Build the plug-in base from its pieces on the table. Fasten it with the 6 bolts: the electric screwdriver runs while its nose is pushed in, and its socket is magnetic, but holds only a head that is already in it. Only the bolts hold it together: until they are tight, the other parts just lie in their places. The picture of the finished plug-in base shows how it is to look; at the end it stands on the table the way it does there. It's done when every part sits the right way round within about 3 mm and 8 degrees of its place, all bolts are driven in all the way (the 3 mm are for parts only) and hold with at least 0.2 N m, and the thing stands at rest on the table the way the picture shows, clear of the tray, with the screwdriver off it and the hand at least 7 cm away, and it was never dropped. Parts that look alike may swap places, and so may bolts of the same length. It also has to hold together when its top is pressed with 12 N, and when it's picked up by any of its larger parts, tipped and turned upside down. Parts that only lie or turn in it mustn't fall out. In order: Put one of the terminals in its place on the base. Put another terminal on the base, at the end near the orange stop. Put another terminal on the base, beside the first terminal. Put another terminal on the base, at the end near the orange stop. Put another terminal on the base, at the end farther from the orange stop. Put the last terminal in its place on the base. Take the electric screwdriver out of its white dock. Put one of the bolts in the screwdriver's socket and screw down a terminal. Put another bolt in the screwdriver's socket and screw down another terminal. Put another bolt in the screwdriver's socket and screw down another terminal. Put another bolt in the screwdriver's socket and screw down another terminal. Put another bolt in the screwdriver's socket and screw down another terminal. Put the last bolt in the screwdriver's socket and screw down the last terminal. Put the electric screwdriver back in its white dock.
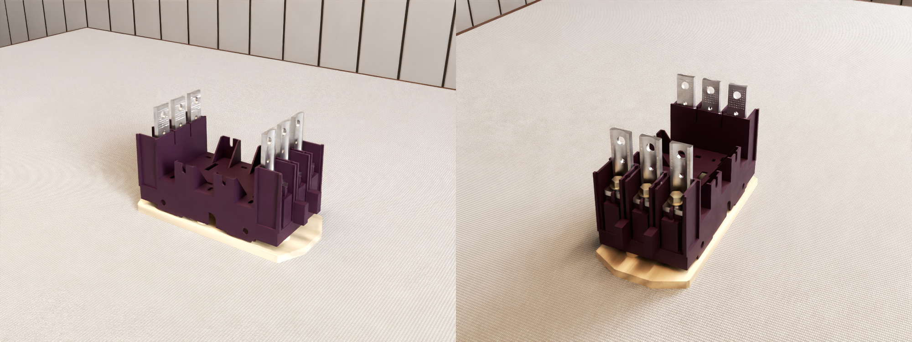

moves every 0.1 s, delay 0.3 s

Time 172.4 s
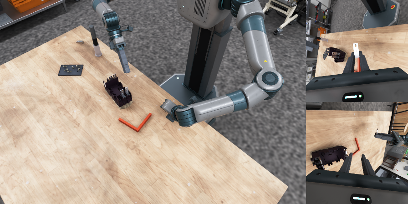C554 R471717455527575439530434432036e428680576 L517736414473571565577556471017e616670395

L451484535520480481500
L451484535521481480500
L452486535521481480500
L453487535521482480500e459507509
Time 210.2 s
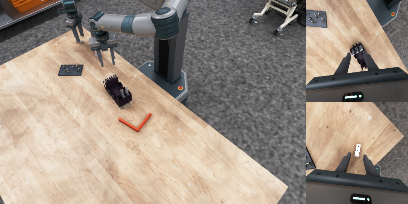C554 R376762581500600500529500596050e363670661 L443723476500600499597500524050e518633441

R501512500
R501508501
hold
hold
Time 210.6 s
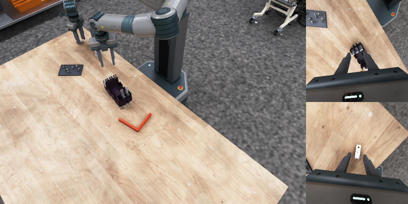C554 R376769580500600500532500595050e363673659 L443723476500600500597500524050e518633441

hold
R501499500500500500460
R501499500500500500460
R501499500500500500460
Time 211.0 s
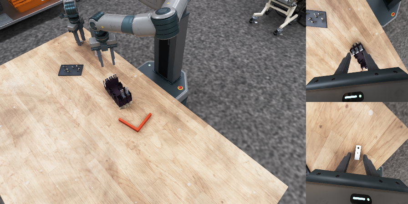C554 R376771580500600500533500594050e364674659 L443723476500600500597500524050e518633441

hold
hold
hold
hold
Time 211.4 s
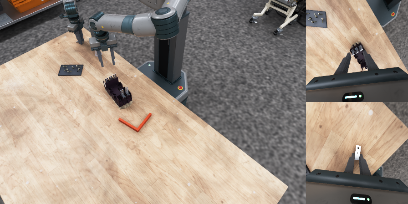C554 R376771580500600500533500594017e364674659 L443723476500600500597500524050e518633441

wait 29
L501499500500500500486
R502495500 L501499500501502501500
R502490500 L501498501503506503500
R502479499 L501497501507513506500
R501468496499498500500 L501495502511520509500
R502461487497492500500 L501494502516528513500
R501458475494485500500e494483493 L500492503520535517500
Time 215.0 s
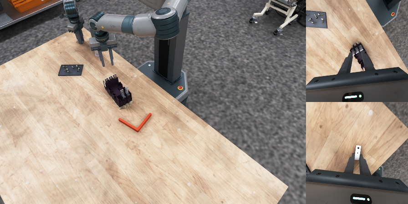C554 R376770580500600500533500594017e364674659 L443723476499600500598501522036e518633441

R503462463492477499500 L499490503521540521500
R502466455489472499500 L499489503521542525500
R504472450488469499500 L499488503520542530500
R506475448487468499500 L500487503519541533500
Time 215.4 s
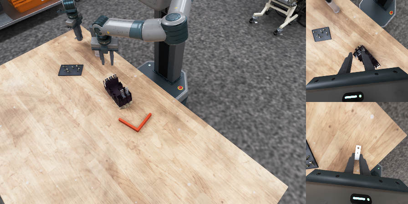C554 R376760577500600497527502596017e363670660 L443722477490598516599511497036e529638438

R509476448486467500500 L500486503517539537500e531541501
R512477449485466501500 L501486503516536539500
R515477451484466502500 L500488504514532538500
R519478453484466504500e496499479 L500491506513527535500
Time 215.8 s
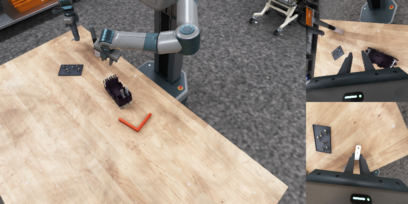C554 R377750562504599486496514599017e361667654 L442718478477586545582542461036e542650436

R523479454484467505500 L497498512509520526500
R526480455483467506500 L494505518506512517500
R529480456482467507500 L492509519
R530480457482468508500 L493509517
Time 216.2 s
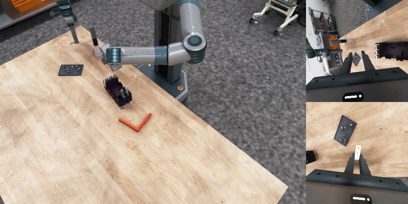C554 R381744547510596474460528587017e359667648 L442715479468566568540575447036e549663437

R532480458481468509500e499503477 L496507512500501501500
R534480458481469510500
R536481460481470510500
R538481462481470511500 L501500501
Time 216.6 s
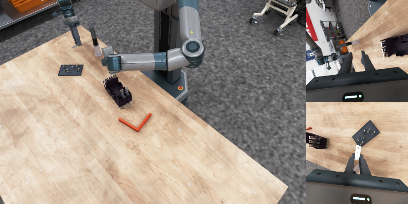C554 R389738533515591461431538561017e358667641 L440717483466557575523582448036e548669438

R541483464480471512500
R543484466480472513500e502509475
R547486468480474514500
R550488471480475515500
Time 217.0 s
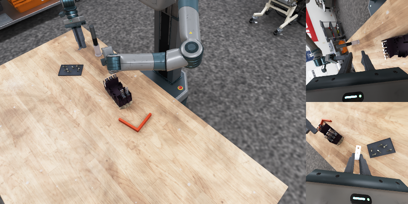C554 R400732520521584450412538527017e358669634 L440718485466557575523582448036e547670439

R552489473480476515500e505516472
R552489475480477515500
R549491477481479513500
R544494478484482512500e508515472
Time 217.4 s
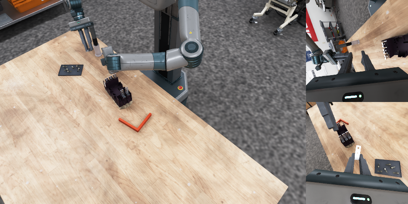C554 R414728509525576440404526493017e359672626 L440718485466557575523582448036e547670439

R535500479488487508500
R526506479492492505500
R516510483
R510510487
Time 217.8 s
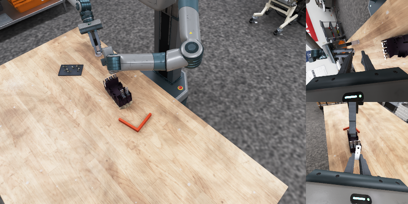C554 R429725501529567432406507466017e361677617 L440718485466557575523582448036e547670439

R505506492
hold
hold
hold
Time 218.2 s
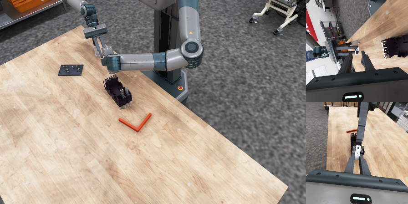C554 R436728495532563429409501460017e364682611 L440718485466557575523582448036e547670439

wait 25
L500499502
L499502504
L498505507
L496508511
L495509513499500499500
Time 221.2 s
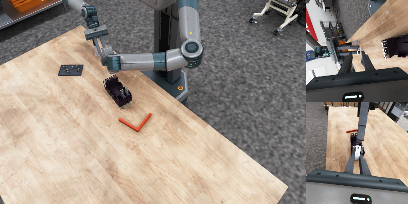C554 R436729494531563429408501460017e364683610 L440718485466557575523582448036e547670439

L494510515
L494510514
L495509513
L497507510
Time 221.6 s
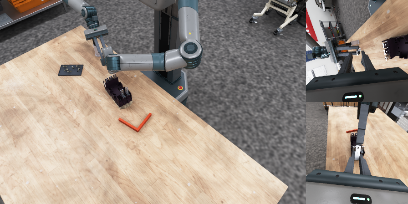C554 R436729494531563429408501460017e364683610 L439720487466557575523582448036e546671439

hold
hold
hold
hold
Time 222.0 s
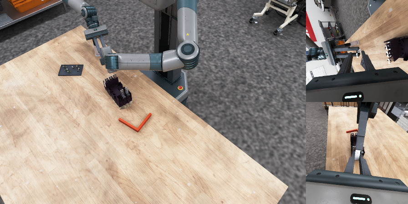C554 R436729494532563429408501460017e364683610 L437723491467558575524582447036e544673439

L500499502500500500464
hold
hold
hold
hold
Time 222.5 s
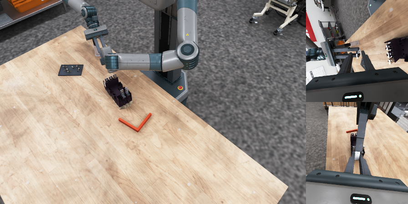C554 R436729494532563429408501460017e364683610 L437724492467558575524582447022e543673439

hold
hold
R500499501500500501500
hold
hold
L501499501
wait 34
R501499501500500500533
hold
hold
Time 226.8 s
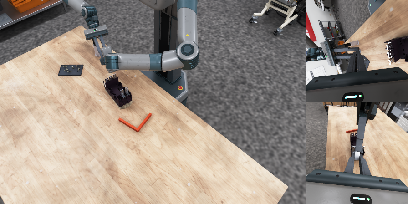C554 R436729494531563429408500460017e364683610 L437724492467558575524582447004e544673439

hold
R500498503
R498494506
R495488512 L501499499499500500500
R491480520e490481518 L503499495497499499500
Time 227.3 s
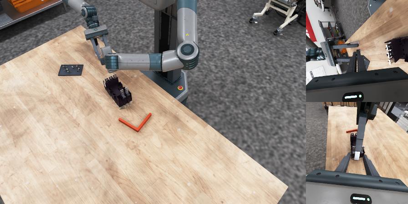C554 R436729494531563429408500460050e364683609 L437724492467558575524582447004e543673439

R488475525 L506500487493498496500e500485496
R488472525 L511501477488497493500
R489475521 L515502465483497489500
R491480515 L519504454478496486500
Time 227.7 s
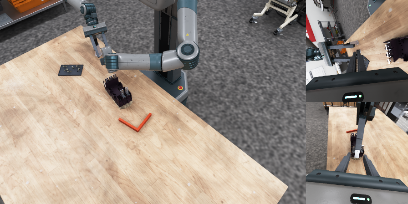C554 R434725497531563429408500460050e363681612 L437724491467559574524581446004e544673439

R494487509 L522505446474495484500
R497492505 L524505441471494483500e496460495
L525504438469494483500
L525503436469493483500
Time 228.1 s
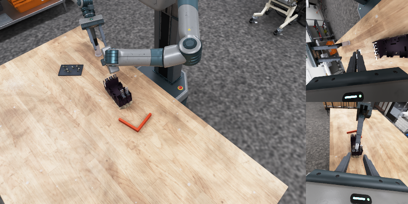C554 R431718504531563429408500460050e360674619 L442725480472574561535567434004e545665438

L525502436469493484500
L524501438470493485500
R500499501 L521504446473494487500e488480500
L517511458479495490500
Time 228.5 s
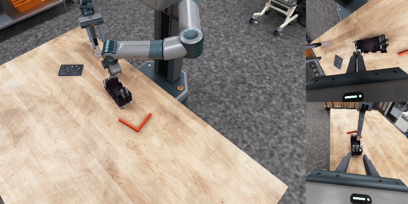C554 R430717504531563429408500460050e359672621 L449727461484593532549536421004e544653436

L511518472485497493500
L507524484
L504524493496499498500
L502520498
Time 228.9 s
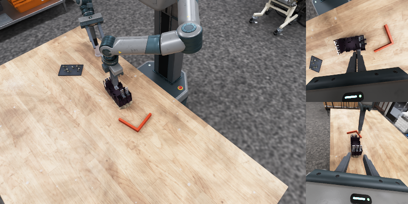C554 R430716504531563429408500460050e359672621 L455729444496600505558506418004e542646436

L501514500
hold
L501503501
hold
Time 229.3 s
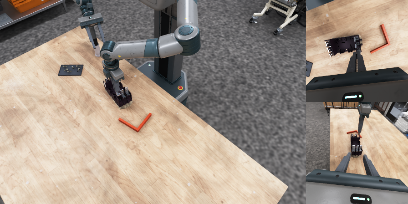C554 R430717504531563429408500460050e359672621 L457737441499600500559501419004e540649436

hold
hold
hold
hold
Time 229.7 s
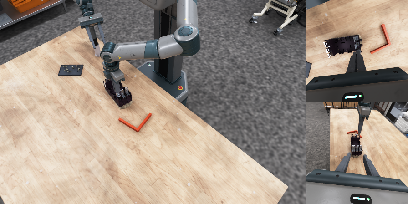C554 R430717504531563429408500460050e359672621 L457738441499600500559501419004e540650436

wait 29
L501501502
L501503502499500500500
L502505502
L501506502499500499500
L501506502
L500506502
L500506502
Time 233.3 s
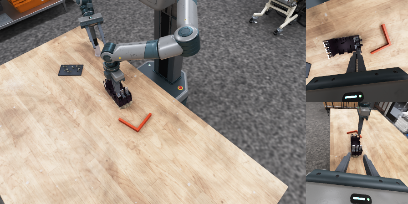C554 R430717504531563429408500460050e359672621 L457739441499600500559500419004e540650436

L500506502
L500506502
L500506502
L499507502
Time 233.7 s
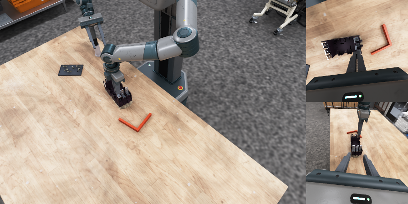C554 R430717504531563429408500460050e359672621 L457741441500600499559500419004e539652436

L499507501e495502500
Re499498499 L499506501
L499504501
L500501502
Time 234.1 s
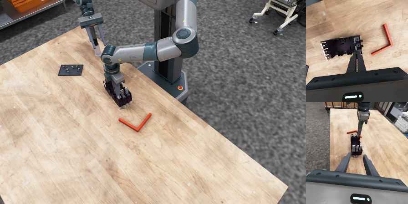C554 R430717504531563429408500460050e359672621 L457744442500600499559499419004e539653436

L501501502
hold
L502500502
hold
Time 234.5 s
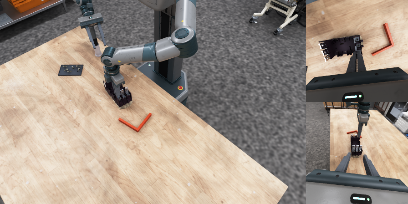C554 R430716504531563429408500460050e359672621 L457746441500600499559499419004e538652436

L502500502
L501500502
L501501502
L500503502
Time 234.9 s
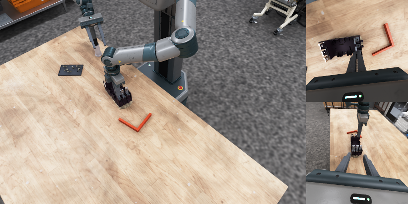C554 R430717504531563429408500460050e359672621 L457746442500600499559499419004e538652436

L500504502
L500505502
L500504502
L500503502
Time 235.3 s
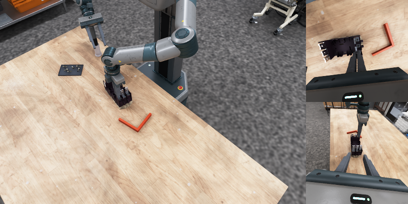C554 R430716504531563429408500460050e359672621 L457746442499600499559499419004e538652436

L500503502
hold
L500499501500500500500
hold
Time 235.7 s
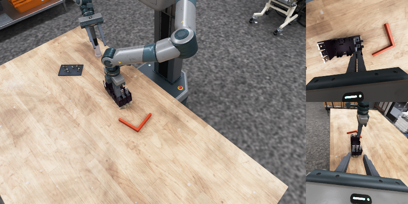C554 R430716504531563429408500460050e359672621 L457747442500600499559499419004e538653437

hold
hold
hold
hold
hold
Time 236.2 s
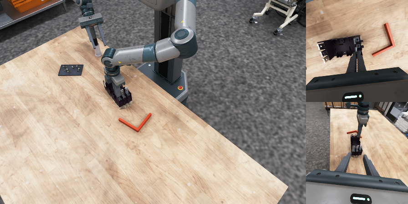C554 R430717504531563429408500460050e359672621 L457747442500600499559499419004e537653437

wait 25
R499498503 L500499502500500501514
R497496506 L500499502500500501512
R491492513501500501500 L500496502
R484488522503500501500 L501492502
R476484533504500502500 L500481503
R468480543505500502500e494462547 L499469505
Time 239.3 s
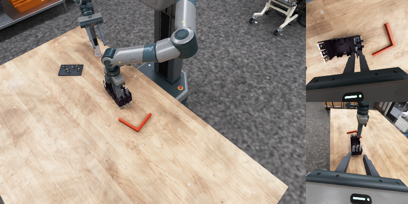C554 R429716505531563429408500460050e359671621 L457747442499600499559500419016e538653437

R463476551506500503500 L495460514500500500540
R458474555507500503500 L488456530500499500540
R457475557507500503500 L482458545500498499540
R455478557508500503500 L476462555500498499517e466480504
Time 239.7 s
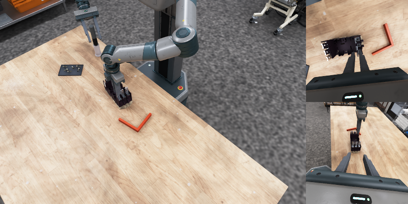C554 R422711515530567432408500460050e357664631 L456742442499600499559500419016e538651436

R454482558508500503500 L474465561501498499500
R453484558508499503500 L474467564501498500500
R454488559508499503500 L474470566501498500500e453483511
R454488559507499503500 L473472566500498500500
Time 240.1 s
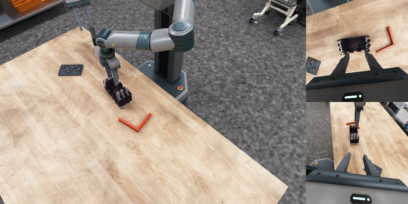C554 R408704532527573437408500460050e358652651 L451729455499600499560499420062e534646437

R455490559508500503500e522495552 L472474566500497500500
R454492559508500503500 L471476567
R455497558508500503500 L472478568501497500500
R458501554507500503500 L472481569
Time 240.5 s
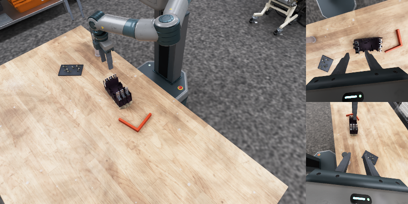C554 R393700550525578443409500460050e364647671 L442720476500600499562499421062e520640439

R463502548506500503500 L473481569501498500500
R470502539506500503500 L473482570501498500500
R478502530 L473484570500497500500e443488538
R484501521504500502500e505501508 L473486570
